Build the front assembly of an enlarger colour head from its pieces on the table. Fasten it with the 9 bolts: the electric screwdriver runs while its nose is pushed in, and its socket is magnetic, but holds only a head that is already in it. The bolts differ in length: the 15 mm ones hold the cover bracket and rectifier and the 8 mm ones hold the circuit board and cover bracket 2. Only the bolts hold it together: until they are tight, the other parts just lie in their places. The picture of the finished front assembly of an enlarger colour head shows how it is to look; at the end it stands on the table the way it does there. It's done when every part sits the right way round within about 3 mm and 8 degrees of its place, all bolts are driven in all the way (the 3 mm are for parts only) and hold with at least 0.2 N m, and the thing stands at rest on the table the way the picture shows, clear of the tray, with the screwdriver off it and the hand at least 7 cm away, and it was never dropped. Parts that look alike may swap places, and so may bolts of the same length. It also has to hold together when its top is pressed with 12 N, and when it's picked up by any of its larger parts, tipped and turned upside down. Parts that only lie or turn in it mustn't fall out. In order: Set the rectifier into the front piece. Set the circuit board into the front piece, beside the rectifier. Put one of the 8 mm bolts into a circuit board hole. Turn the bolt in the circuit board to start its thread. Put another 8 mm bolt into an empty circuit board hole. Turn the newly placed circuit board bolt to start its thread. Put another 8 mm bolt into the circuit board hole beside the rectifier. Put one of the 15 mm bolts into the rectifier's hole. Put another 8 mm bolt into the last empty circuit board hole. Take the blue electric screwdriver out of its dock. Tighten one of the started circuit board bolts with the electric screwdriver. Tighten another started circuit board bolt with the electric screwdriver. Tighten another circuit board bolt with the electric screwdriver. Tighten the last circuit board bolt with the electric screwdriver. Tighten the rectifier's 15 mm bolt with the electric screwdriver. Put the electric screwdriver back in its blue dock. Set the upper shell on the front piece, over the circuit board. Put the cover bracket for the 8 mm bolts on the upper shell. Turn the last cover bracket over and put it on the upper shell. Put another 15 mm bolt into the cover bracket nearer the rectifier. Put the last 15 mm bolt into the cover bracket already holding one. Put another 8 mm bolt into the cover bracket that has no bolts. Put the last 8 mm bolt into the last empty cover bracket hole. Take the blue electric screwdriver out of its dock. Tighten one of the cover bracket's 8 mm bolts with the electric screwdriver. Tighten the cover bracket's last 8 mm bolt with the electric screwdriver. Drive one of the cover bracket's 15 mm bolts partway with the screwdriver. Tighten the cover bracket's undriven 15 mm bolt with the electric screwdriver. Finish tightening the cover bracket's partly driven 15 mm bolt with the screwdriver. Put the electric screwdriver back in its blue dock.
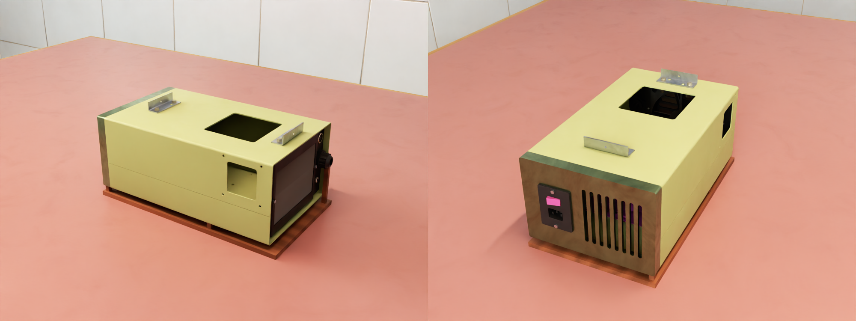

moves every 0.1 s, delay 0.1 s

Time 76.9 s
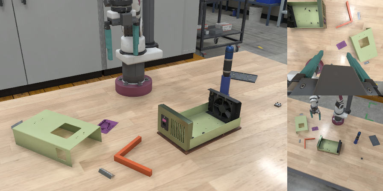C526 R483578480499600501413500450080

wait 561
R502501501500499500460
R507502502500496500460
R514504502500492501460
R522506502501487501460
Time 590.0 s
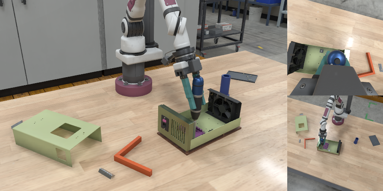C526 R542609453526591469423500436033

hold
hold
hold
hold
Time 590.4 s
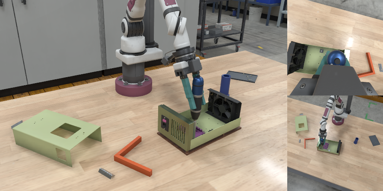C526 R542609453526591469423500436033

hold
hold
hold
hold
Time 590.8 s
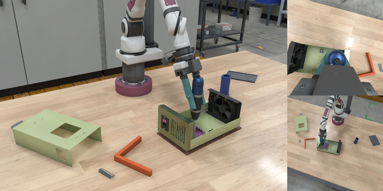C526 R542609453526591469423500436033

hold
hold
hold
hold
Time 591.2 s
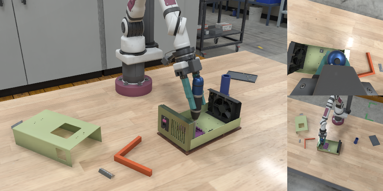C526 R542609453526591469423500436033

hold
hold
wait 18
R500503501
R500499501
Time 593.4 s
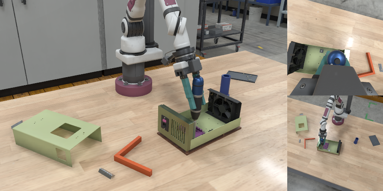C526 R542609453526591468423500436033

R500492502
R498486504
R492482512
R483484522
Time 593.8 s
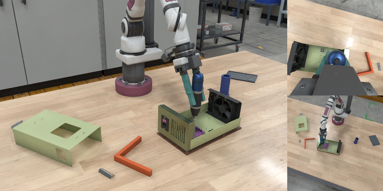C526 R541604455526591469423500436033

R478490530
R477494531
R481498526
R488503516
